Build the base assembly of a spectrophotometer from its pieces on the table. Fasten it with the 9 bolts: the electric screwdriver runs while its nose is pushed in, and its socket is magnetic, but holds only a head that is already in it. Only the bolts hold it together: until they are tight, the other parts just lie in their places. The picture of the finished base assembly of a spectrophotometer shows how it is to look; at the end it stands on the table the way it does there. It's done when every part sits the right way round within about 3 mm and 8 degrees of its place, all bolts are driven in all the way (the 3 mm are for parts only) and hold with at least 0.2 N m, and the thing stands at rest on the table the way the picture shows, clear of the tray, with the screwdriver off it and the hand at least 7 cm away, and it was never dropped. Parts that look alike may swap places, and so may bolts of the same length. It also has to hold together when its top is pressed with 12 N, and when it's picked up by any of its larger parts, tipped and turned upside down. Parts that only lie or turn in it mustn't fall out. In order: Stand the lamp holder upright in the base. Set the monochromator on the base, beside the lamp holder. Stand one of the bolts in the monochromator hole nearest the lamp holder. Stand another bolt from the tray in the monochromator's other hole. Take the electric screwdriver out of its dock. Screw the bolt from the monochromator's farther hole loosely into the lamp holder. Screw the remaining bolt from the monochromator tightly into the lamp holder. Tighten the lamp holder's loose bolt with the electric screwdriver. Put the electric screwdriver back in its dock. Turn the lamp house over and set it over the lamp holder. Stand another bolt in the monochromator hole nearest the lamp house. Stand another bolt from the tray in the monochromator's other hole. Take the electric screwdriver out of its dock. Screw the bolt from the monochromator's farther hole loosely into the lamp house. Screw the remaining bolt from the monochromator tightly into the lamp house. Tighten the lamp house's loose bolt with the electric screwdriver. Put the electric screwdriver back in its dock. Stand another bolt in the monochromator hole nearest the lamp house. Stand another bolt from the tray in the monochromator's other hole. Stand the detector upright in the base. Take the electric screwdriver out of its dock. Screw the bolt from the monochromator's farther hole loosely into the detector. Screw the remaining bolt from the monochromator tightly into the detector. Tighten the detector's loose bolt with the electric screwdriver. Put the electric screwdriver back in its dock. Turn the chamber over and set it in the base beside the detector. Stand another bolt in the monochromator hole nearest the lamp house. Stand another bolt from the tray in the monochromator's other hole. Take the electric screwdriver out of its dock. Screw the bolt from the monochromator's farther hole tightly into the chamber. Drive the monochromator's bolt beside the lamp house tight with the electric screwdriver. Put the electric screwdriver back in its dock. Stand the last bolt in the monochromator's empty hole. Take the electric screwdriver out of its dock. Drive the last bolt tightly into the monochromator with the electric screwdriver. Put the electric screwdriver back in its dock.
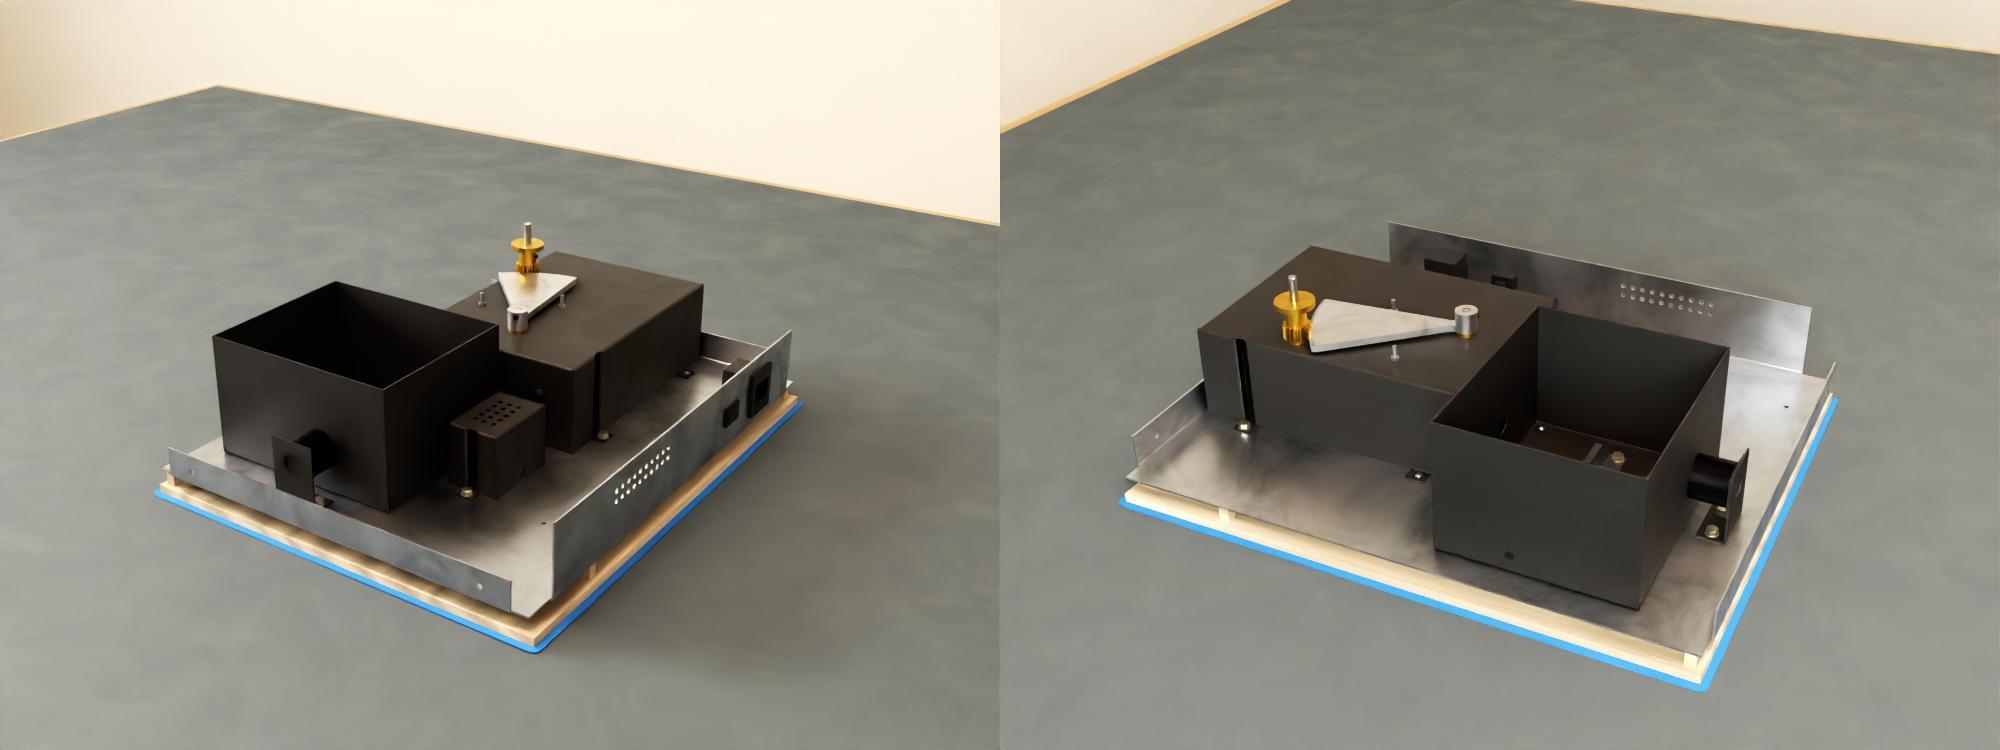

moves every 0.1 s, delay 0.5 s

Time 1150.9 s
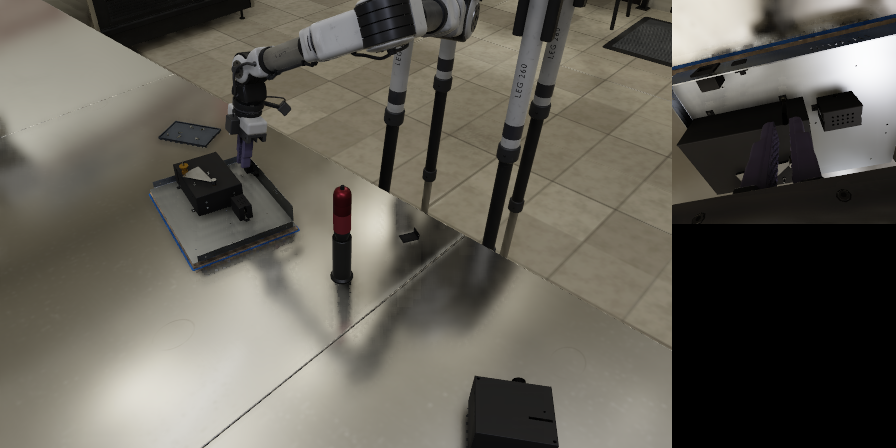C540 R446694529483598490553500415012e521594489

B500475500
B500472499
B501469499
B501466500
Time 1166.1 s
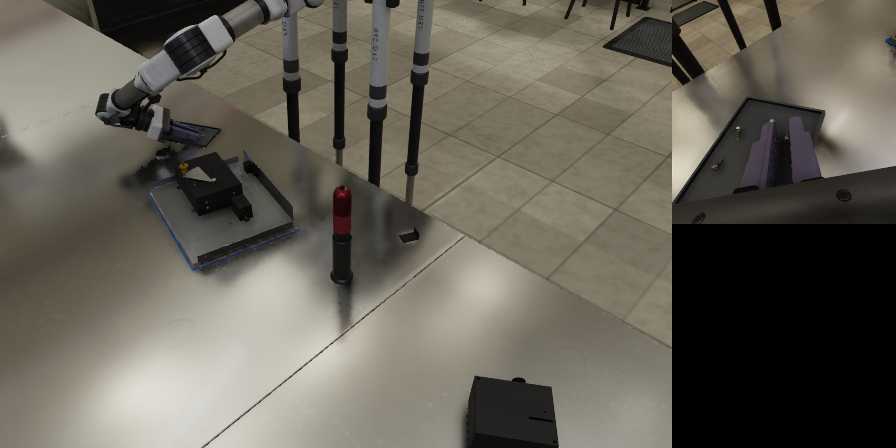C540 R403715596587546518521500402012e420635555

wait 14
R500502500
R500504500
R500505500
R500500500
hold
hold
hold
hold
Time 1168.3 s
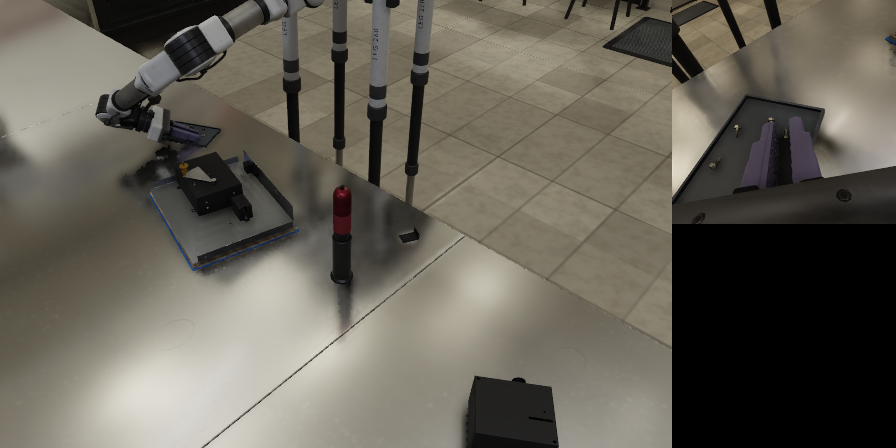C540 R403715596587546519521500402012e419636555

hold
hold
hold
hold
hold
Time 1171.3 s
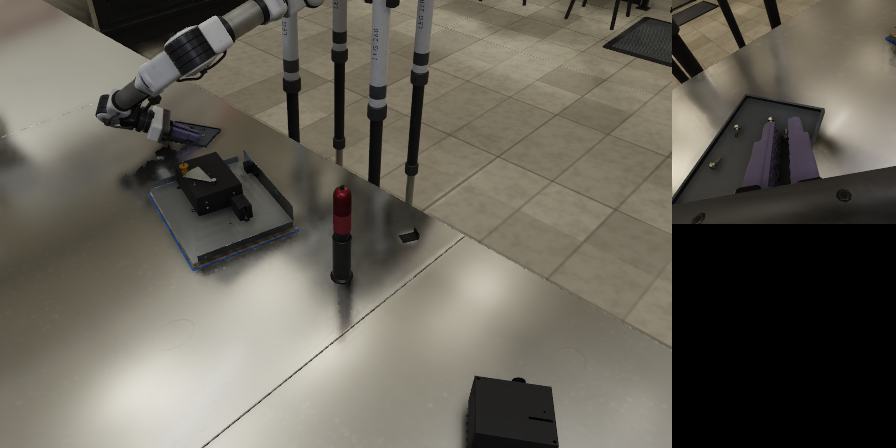C540 R403715596587546518521500402007e419636555

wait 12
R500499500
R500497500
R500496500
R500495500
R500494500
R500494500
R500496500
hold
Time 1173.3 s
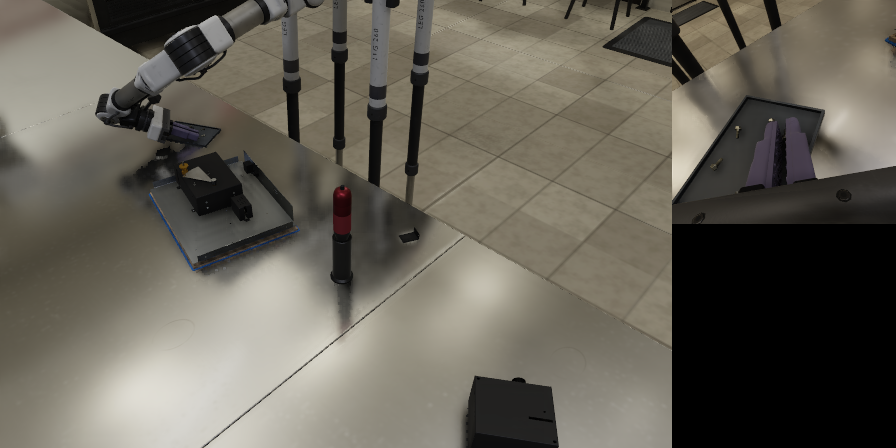C540 R403715596587546518521500402006e420635555

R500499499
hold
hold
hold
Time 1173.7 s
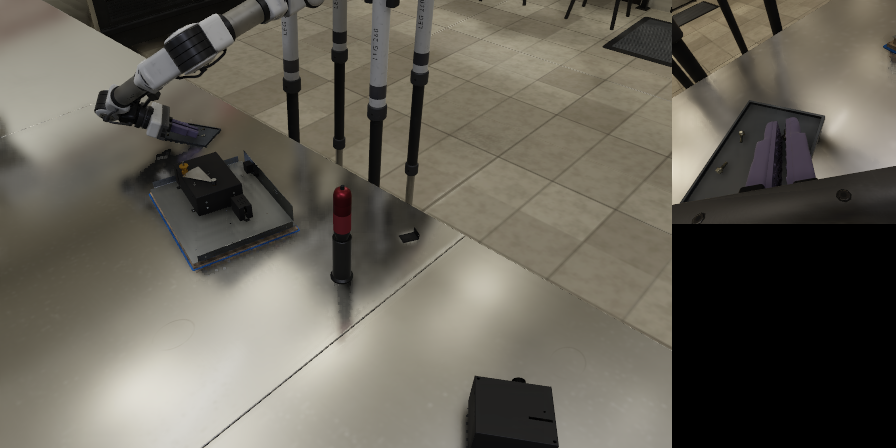C540 R403712596587546518521500402006e420634554

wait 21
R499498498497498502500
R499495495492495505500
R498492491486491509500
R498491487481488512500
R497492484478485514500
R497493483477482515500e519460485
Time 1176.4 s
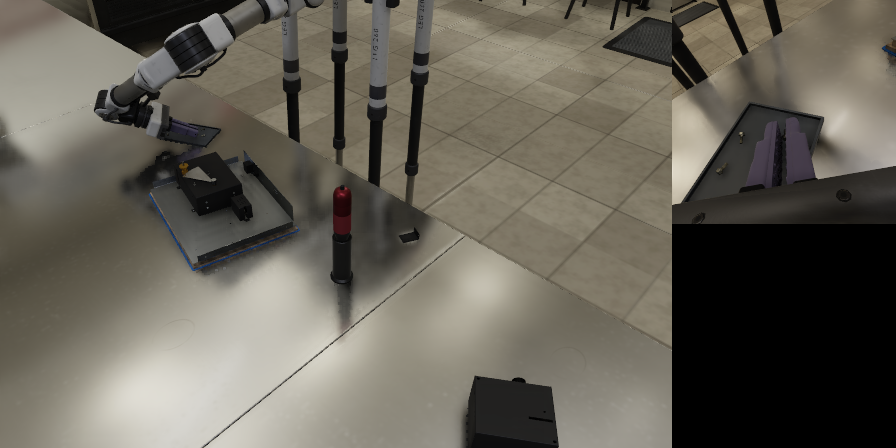C540 R403712596587546518521500402006e420634554

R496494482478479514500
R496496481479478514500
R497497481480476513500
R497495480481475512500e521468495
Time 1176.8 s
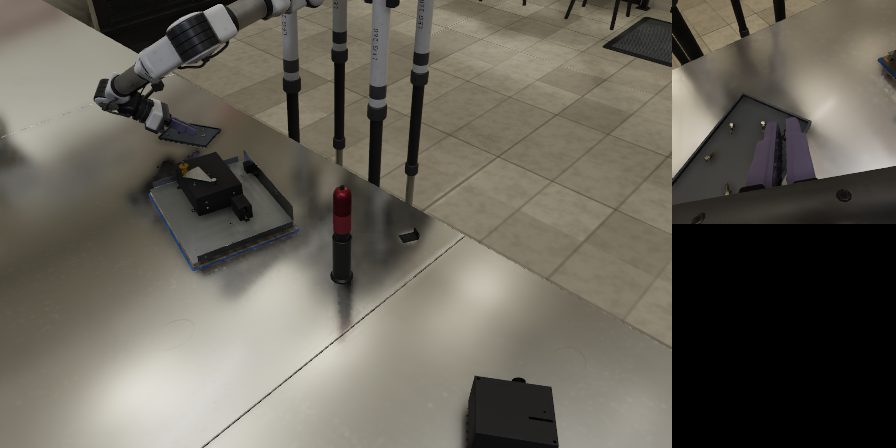C540 R403709592578560518533484407006e425624548

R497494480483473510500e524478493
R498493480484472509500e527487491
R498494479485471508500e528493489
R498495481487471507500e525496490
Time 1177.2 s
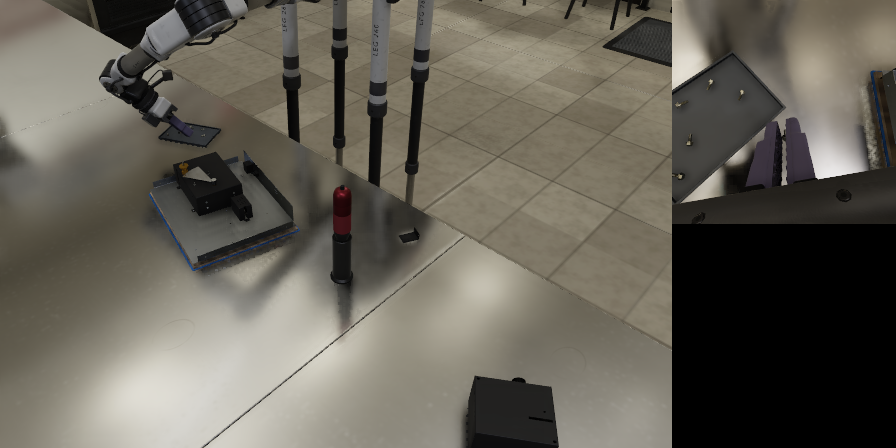C540 R401707584558580514564466431006e434608543

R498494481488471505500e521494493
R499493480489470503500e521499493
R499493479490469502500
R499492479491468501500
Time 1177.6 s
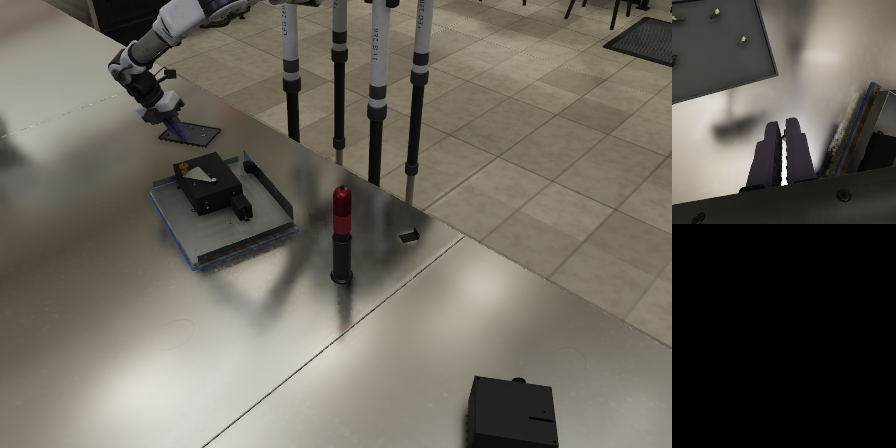C540 R400704577542590511587464467006e444598539

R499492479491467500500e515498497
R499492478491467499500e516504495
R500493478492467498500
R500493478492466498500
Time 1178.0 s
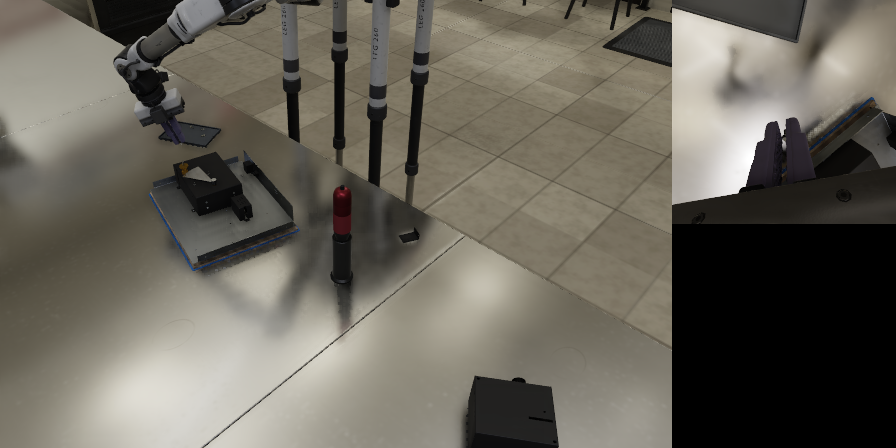C540 R400701567528596508593471521006e455597536

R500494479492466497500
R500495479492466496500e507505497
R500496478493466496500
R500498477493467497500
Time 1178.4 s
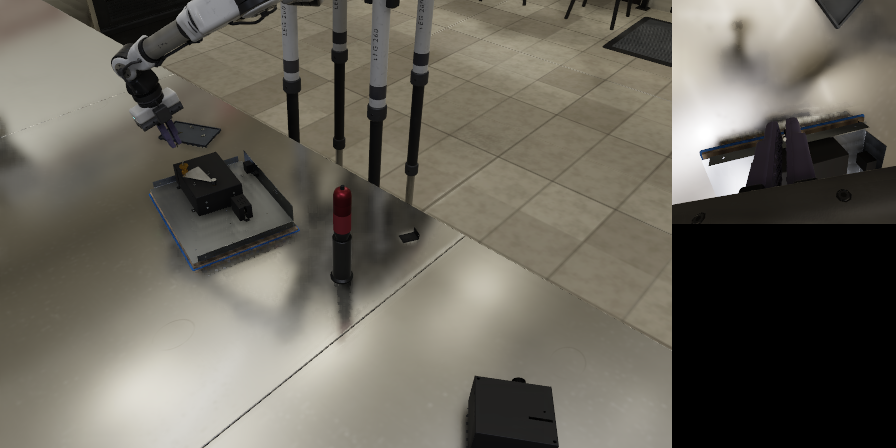C540 R399698559524597508575476561006e461596534

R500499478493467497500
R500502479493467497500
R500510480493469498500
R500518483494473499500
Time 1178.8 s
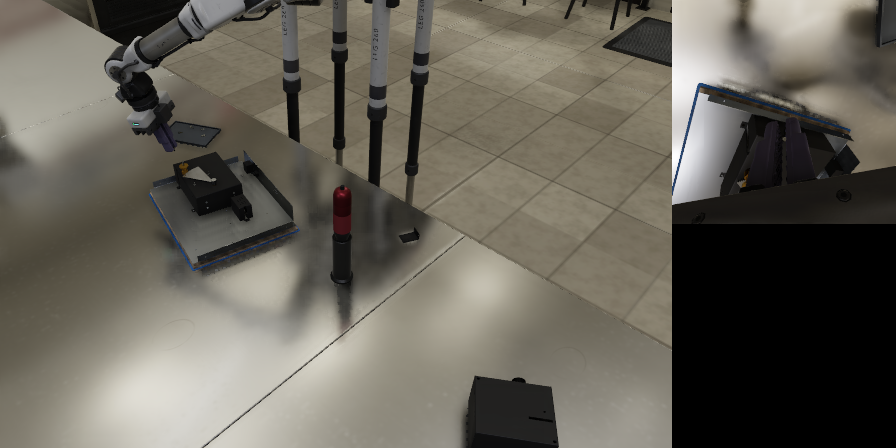C540 R400695548525596509527484595006e464594534

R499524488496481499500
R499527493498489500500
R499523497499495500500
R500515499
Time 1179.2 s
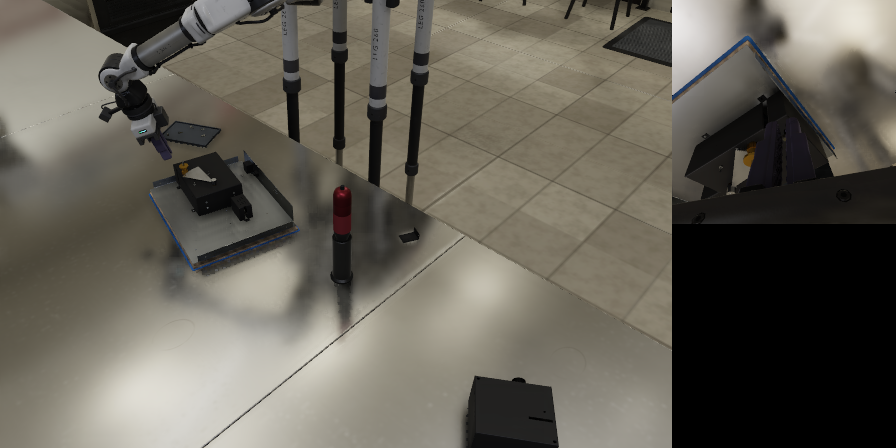C540 R400695538524596512476494597006e464594534

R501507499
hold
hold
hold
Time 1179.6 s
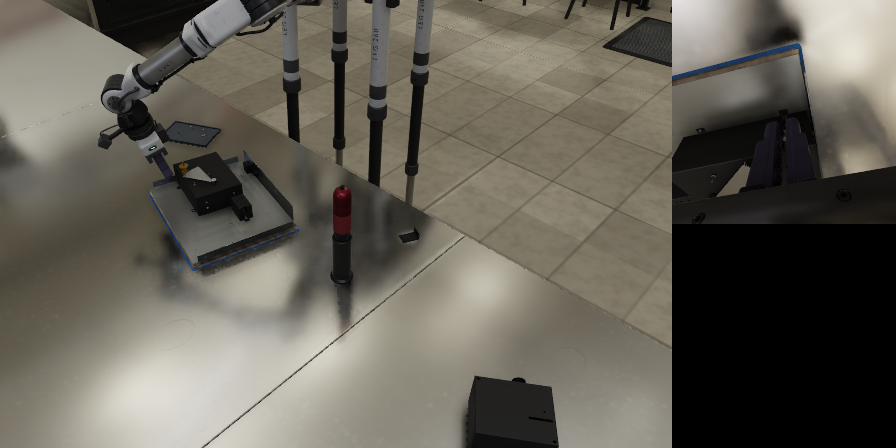C540 R400705533522597513448500586006e463600533

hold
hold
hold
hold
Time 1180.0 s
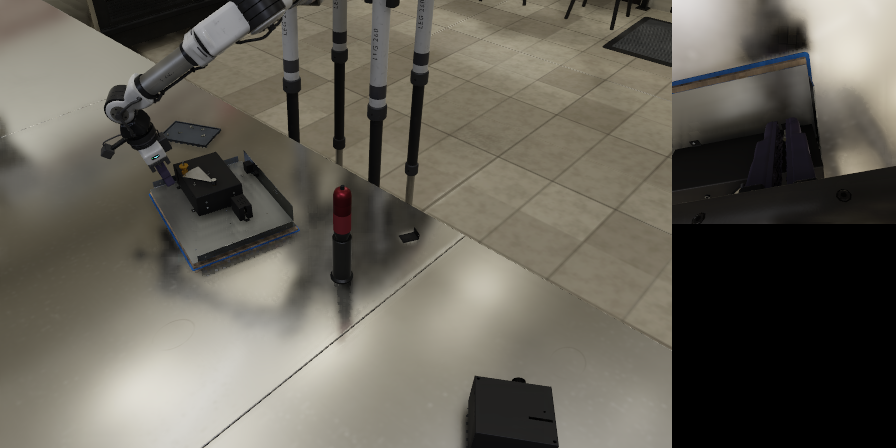C540 R400709532522597513447501585006e462602533

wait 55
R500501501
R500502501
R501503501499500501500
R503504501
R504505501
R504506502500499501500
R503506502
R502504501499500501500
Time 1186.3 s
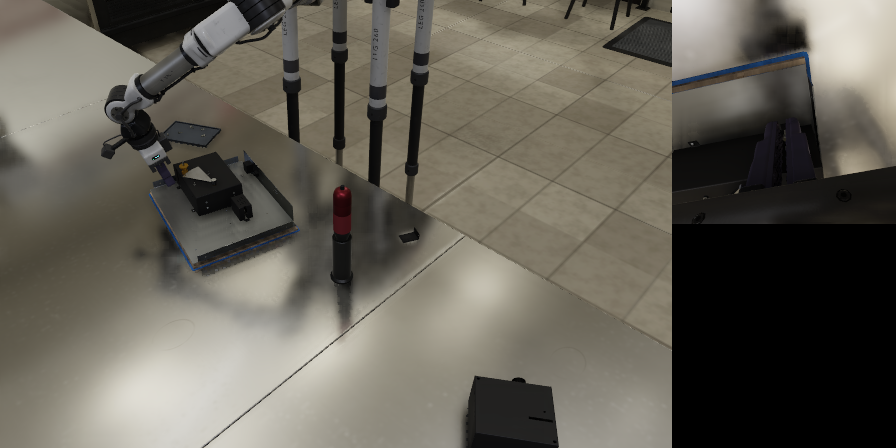C540 R400709533522597513447501585006e462602533

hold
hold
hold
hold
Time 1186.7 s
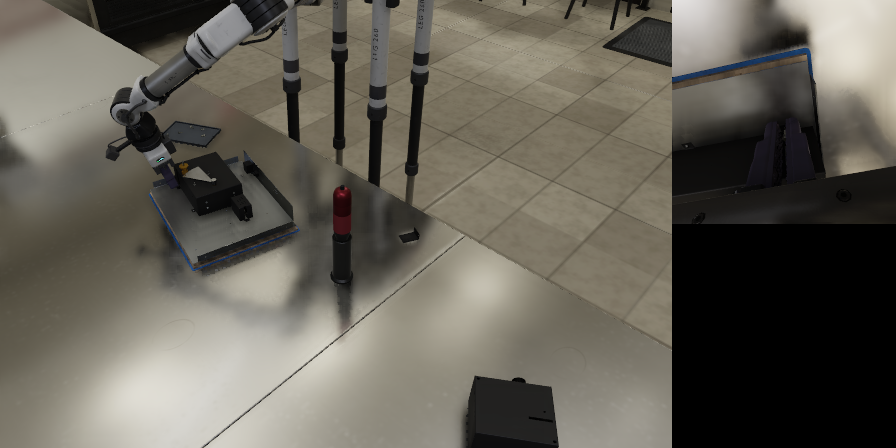C540 R401711533521597512447501585006e463603532

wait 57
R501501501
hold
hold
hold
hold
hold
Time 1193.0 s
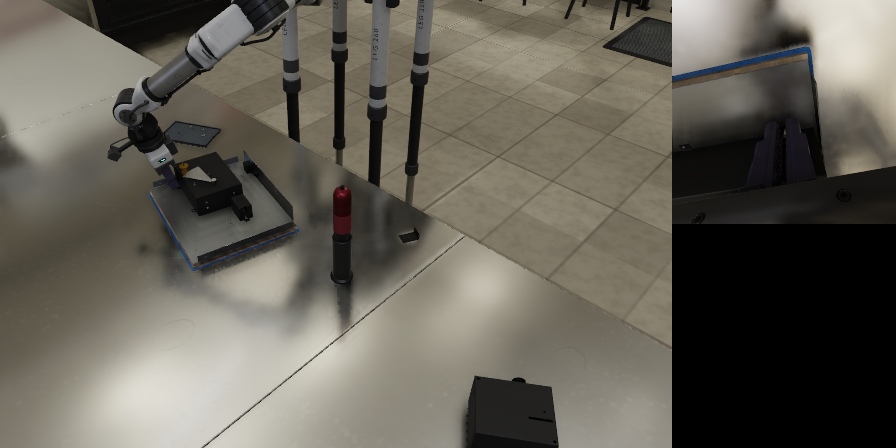C540 R402712533520597512447501585006e464603532

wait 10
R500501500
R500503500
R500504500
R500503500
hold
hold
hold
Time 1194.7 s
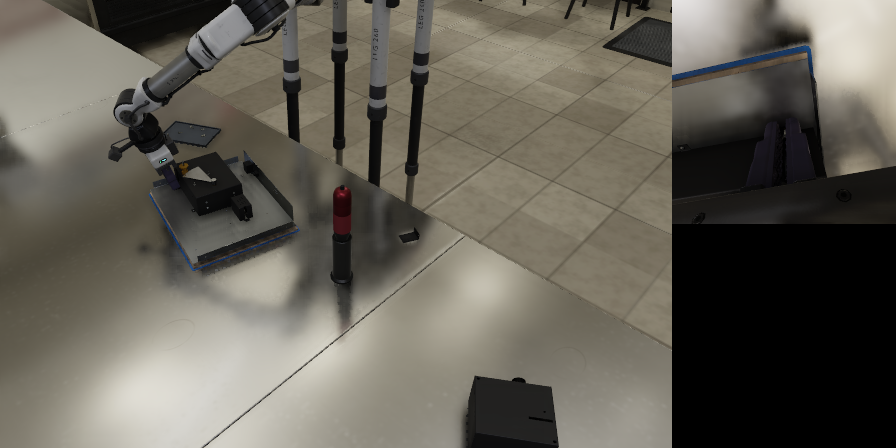C540 R402713534520597512447501585006e464603532

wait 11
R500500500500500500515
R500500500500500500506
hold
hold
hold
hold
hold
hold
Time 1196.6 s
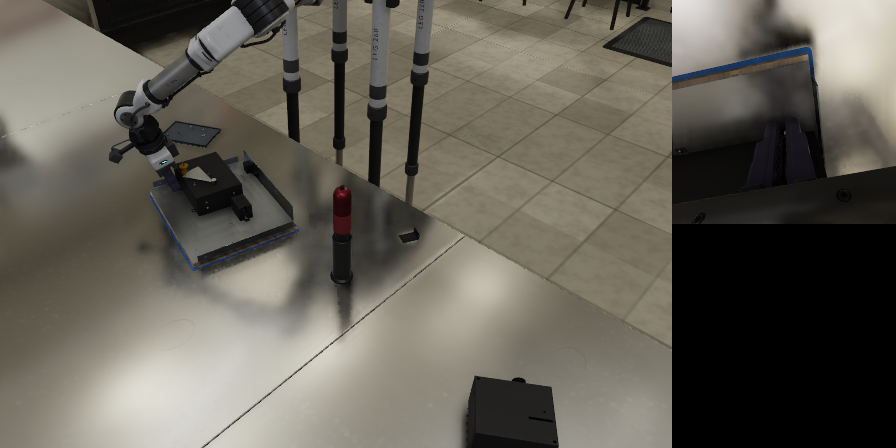C540 R402714534520597512447501585006e464604532

hold
hold
hold
hold
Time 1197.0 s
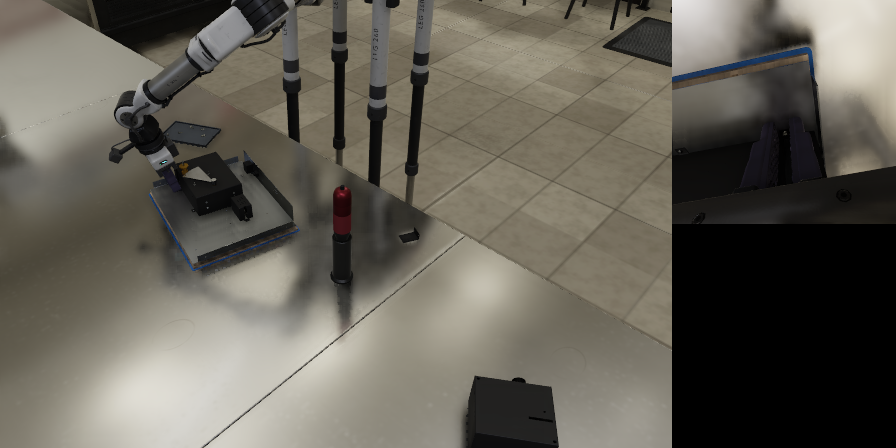C540 R402714534520597512447501585012e464604532

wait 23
R500498500
R500496500
R500495500
R500495500
R500495501
R500497501
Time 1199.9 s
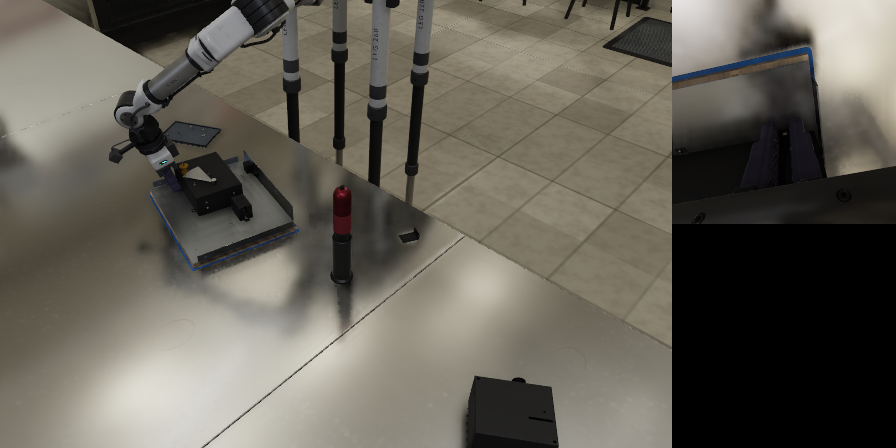C540 R402714534520597512447501585012e464604532

hold
hold
R500500500
hold
